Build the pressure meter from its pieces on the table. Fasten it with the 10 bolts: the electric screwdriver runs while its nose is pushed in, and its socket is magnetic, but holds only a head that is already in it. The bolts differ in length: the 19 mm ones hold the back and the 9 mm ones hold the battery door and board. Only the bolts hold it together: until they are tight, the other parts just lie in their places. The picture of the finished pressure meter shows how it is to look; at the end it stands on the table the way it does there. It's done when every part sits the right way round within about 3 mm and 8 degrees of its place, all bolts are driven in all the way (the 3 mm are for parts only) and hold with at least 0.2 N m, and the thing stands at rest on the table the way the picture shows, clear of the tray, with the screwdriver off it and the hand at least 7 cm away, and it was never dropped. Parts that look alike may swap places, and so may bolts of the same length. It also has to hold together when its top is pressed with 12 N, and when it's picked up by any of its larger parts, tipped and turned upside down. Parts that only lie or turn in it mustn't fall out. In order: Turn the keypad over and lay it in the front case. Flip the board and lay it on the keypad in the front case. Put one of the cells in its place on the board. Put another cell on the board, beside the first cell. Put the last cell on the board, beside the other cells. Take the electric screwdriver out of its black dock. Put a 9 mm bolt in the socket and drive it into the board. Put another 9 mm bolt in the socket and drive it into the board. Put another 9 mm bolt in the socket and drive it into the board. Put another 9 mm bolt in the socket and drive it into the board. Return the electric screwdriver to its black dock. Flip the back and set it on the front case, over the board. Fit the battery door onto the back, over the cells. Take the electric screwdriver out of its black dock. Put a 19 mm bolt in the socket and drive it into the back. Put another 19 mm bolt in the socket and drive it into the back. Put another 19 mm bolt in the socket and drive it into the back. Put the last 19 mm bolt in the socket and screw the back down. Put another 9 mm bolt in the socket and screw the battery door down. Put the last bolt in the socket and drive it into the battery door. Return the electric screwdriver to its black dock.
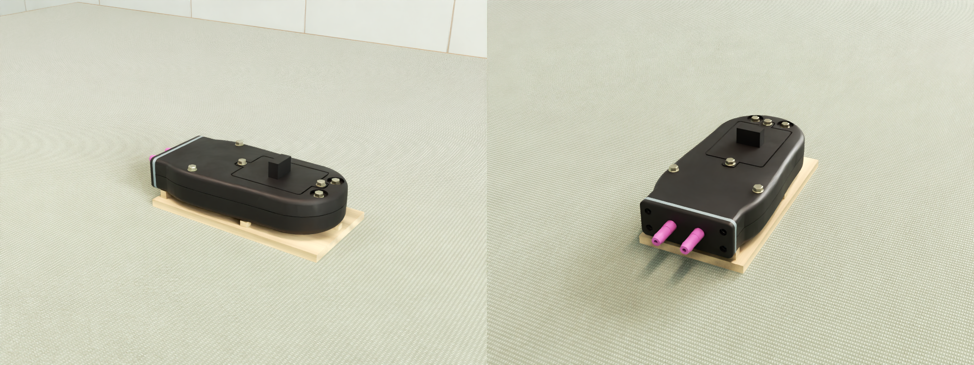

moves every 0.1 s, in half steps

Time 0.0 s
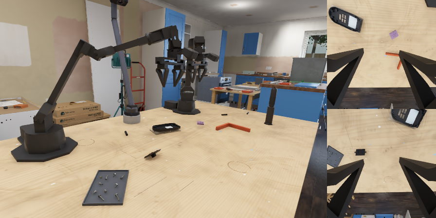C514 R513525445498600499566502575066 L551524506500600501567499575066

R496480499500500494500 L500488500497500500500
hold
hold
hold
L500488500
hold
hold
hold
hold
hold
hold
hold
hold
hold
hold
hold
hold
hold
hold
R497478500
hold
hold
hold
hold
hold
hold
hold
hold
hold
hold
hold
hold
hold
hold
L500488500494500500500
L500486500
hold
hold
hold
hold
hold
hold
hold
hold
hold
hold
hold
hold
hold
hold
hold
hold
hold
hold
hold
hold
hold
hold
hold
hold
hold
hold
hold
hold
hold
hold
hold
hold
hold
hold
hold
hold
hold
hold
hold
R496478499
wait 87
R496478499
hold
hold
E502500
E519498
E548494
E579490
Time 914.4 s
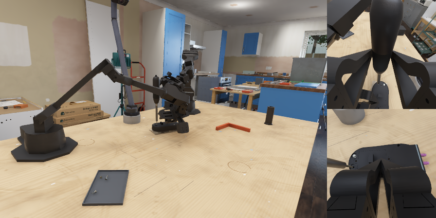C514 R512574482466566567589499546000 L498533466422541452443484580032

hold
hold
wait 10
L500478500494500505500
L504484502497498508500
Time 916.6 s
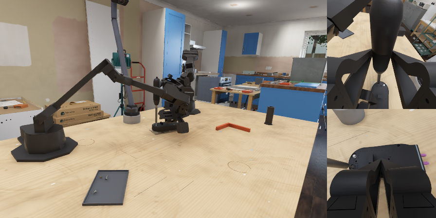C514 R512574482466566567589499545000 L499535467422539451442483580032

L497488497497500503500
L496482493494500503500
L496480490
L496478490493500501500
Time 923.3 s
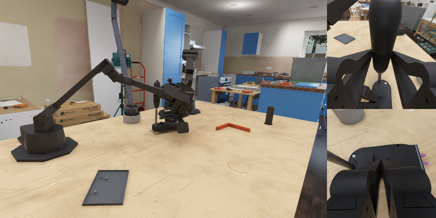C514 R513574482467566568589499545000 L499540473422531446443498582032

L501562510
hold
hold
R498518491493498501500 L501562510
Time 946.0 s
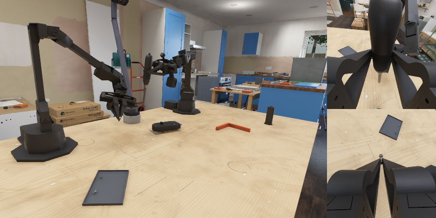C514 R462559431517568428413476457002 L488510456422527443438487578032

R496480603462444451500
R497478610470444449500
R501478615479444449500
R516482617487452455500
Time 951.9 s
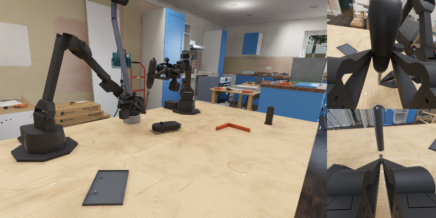C514 R487560460568538437433499426002 L492515457421525444439483578032

hold
L506438519
L505436517
hold
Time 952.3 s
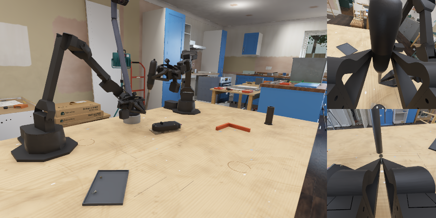C514 R487560460568538437433499426002 L493516458421525444440482578032

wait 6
L503436516
L502454511491500505500
L501476504496500504500
L500486503
L499492501498500504500
R504482502 L500494500
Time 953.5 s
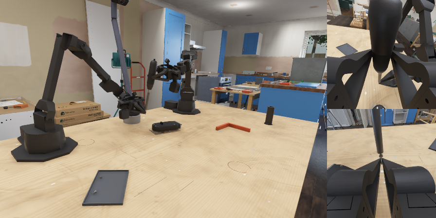C514 R487560460568538437433499426002 L493516458421525444440483578032

R504480502503500495500 L500496500500500503500
R507480502 L498494504
R507478502 L497492505500502503500
R507474499503496492500 L494488505499504501500
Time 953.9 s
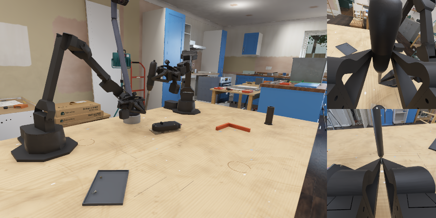C514 R487560460568538437433499426002 L492517458421525444440482578032

R506470497503492492500 L493482504496508501500
R507470496505484490500 L491482505493516501500
R506468497506474492500 L488480505491528502500
R506466497508464491500 L487478506490538501500
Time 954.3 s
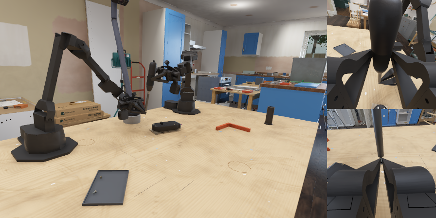C514 R487560459572537442438499422000 L492517458417524449445484582032

R509466498508456491500 L487480506490544501500
R509468498508452488500 L488480508490548501500
R509468498508450488500 L491482508489550502500
R507468499506450489500 L490482509489552502500
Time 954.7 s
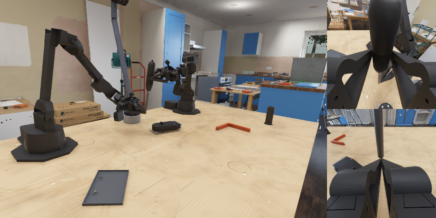C514 R488559459585537461458501409000 L490517459408523469466488593032

R507470499508450491500 L492480509489550502500
R507470499506452489500 L492480509489548502500
R506468500506454489500 L492480509490544501500
R504470502505464490500 L487482512490536498500
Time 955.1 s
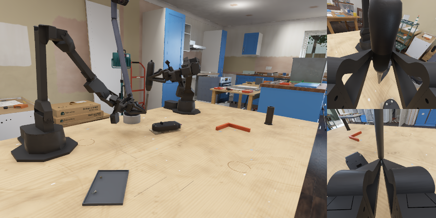C514 R488559459592536482479504402001 L490517460403522490488491599032

R503472500503474492500 L481482514489528494500
L476480516491518492500
R502476496503494495500 L473476518492510491500
R502478493 L477456523490506495500
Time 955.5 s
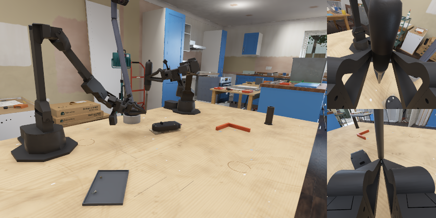C514 R488559459594535495493504400001 L488517461403526503502495600032

R502478490504502496500 L481432527489504499500
L486422529489502502500
hold
hold
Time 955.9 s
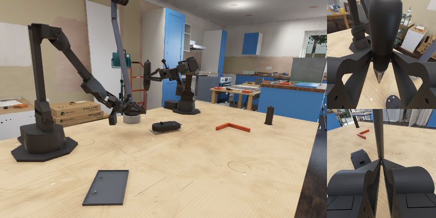C514 R488559459593535495493503400001 L487517461404528503502496600032

R503480492
hold
hold
hold
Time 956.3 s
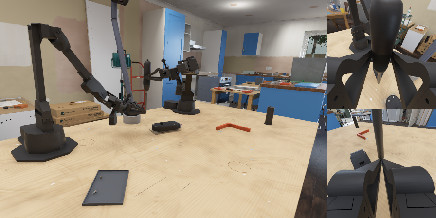C514 R488559459593535495493504400001 L487517461404528503502496600032

hold
hold
hold
hold
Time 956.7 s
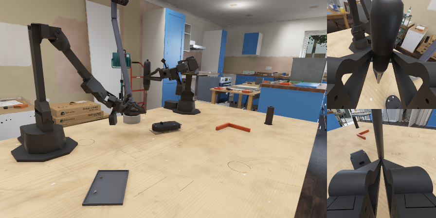C514 R488559459593535495493504400000 L487517461404528503502496600032

hold
hold
hold
hold
hold
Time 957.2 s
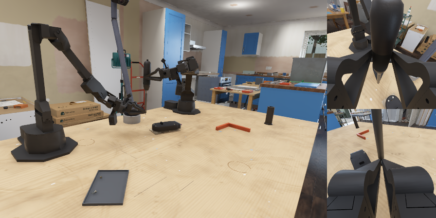C514 R488559459593535495493504400000 L487517461404528503502495600032

hold
hold
hold
hold
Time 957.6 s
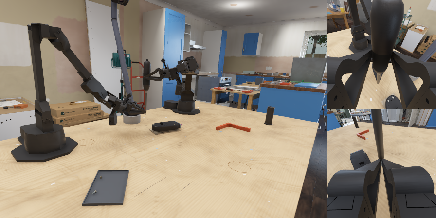C514 R489559459593535495493504400001 L486517461404528503502495600032

hold
hold
hold
R503482497 L496434520
R504482502504500496515 L501446513488500505500
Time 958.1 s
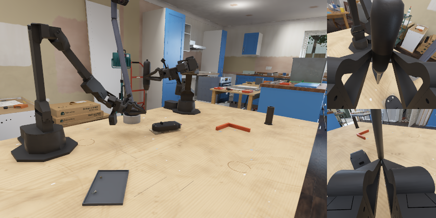C514 R489559459593535495493504400001 L486517462404529503502495600032

R505482503 L501452510
L502454509
R504482504503500495500
hold
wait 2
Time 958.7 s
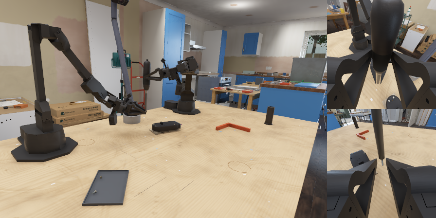C514 R489558459593535494493504400016 L486517462404528503502496600032

hold
hold
hold
hold
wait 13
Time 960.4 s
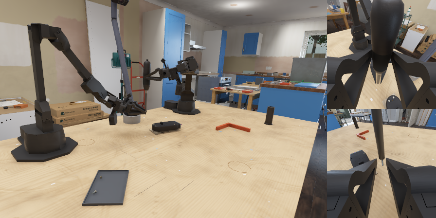C514 R489558459593535494493504400016 L486517462404528503502496600032

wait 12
R504484504
hold
hold
hold
hold
hold
hold
hold
hold
hold
hold
hold
R504484504
hold
hold
hold
hold
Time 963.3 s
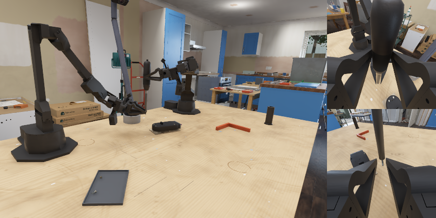C514 R489558459594535494493504400016 L486517461404528503502496600032

hold
R493484504 L501454507493500504500
R474482501 L500454506494500505500
R456482499 L500450506
R445482498504500496484 L500450506
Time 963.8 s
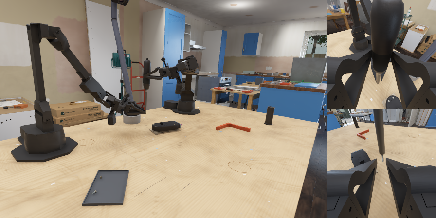C514 R487559459593535494493504400016 L486515462404528503502496600032

R460482498500504497500 L507442510
R489484499496510501500 L515426516490496507500
R521486497490520507500 L534418523490490509500
R550482496485530513500 L555412531488482511500
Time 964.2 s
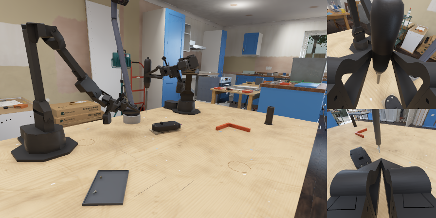C514 R481558458593536491490501400000 L487514461404528503502495600032

R568490495480536526500 L575402545487474512500
R577500496479540540500 L589408560488468513500
R575514508484536554500 L592430570491466514500
R571526525491530565500 L592452579494464511500
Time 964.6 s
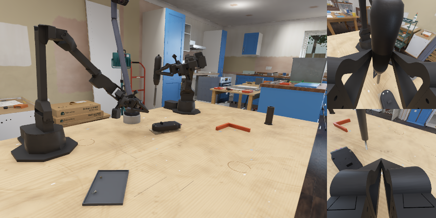C514 R491558457583547470474485404000 L498511465403524491489495599032

R564536545502518571500 L585474583495464510500
R562544563511504573500 L576492588498466507500
R554548572519494566500 L567508590500468506500
R550548576524488557500 L559518590500470503500
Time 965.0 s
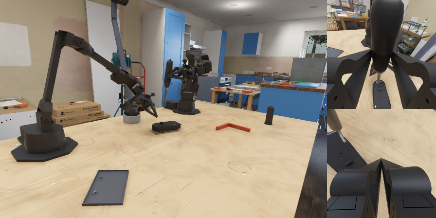C514 R501566465553577464478472407000 L512516477406522473470490595032

R542542565523488541500 L549524582500472503500
R534536550518492527500 L540526572499476501500
R525526531512496513500 L528524555497482503500
R519518518 L518516538496488501500
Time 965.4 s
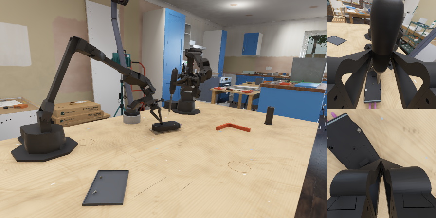C514 R505573473539589474488477403000 L518524487410524464460487591032

R512510508 L510512520496492501500
R506508500501498499500 L504512507497494503500
R503504497 L503506500497496503500
hold
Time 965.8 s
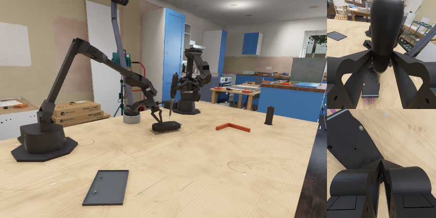C514 R506577474537590476489478403000 L520531490411525461457486589032

L503496497
hold
hold
hold
hold
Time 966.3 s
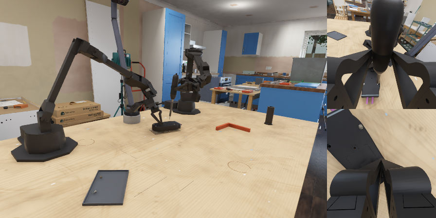C514 R506577474537590476490478403000 L520532490411525461457486589032

hold
hold
hold
hold
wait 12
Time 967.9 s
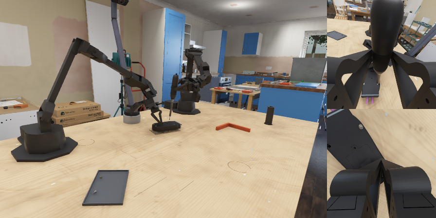C514 R506577474537590476490478403000 L520532490411525461457485589032

hold
hold
hold
hold
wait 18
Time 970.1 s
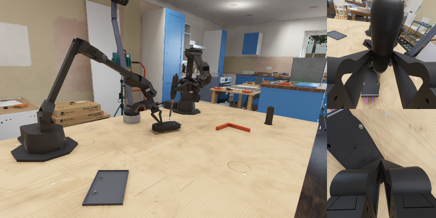C514 R506577474537590476490478403000 L520532490411525461457485589032

hold
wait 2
L500488497498498504500
L504492499500498506500
L506496500501496510500
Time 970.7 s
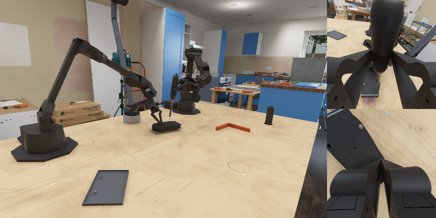C514 R506577474537590476490478403000 L520532490411525461457485589032

L505500503502496511500
L503502503
L499500501
L496500498
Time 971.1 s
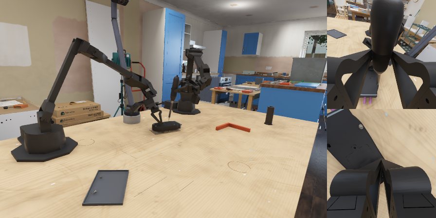C514 R506577474537590476490478403000 L520534491411522460456482588032

L496498498
L496498498
L496498498
hold
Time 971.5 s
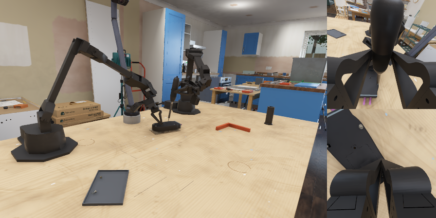C514 R506577474537590476490478403000 L520535491411522460456482588032

L499492496496500501500
L502488493494500500500
L503486492
L503488492
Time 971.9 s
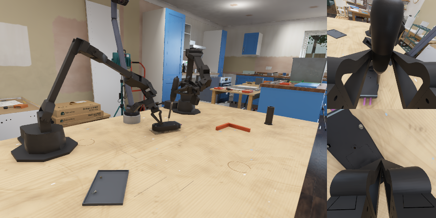C514 R506577474537590476490478403000 L520535490411522460456482588032

L505488490493500498500
L505488493
L500484500492500497500
L495476507489500494500
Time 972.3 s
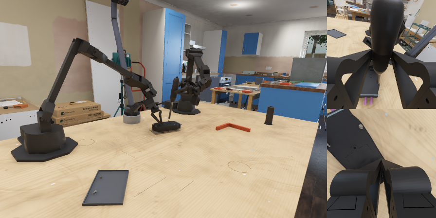C514 R506577474537590476490478403000 L520535490411523460456483588032

L489472512488498492500
L481470517485500489500
L478470520484500488500
L476468521484500488500
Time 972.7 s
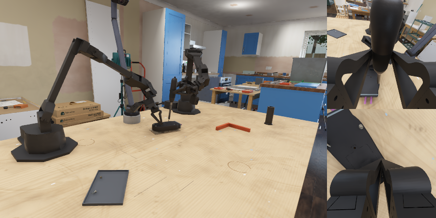C514 R506577474537590476490478403000 L518536492412526459455487589032

L478468520484500488500
L479470519485500489500
L481470514486500491500
L485472513488500492500
